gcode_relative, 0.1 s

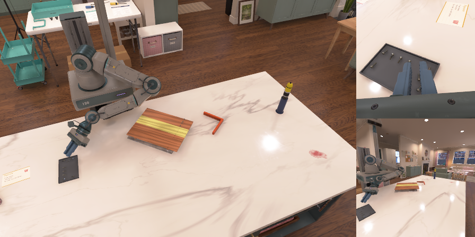R 387 -217 62, 39 -76 -52, -89 -46 0, 12. Base. Camera 1300 31 1047, -66 26 -70, 38 92 -1

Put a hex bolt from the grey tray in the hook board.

G91 G1 X-0.1 Y-1.5 Z-7.8
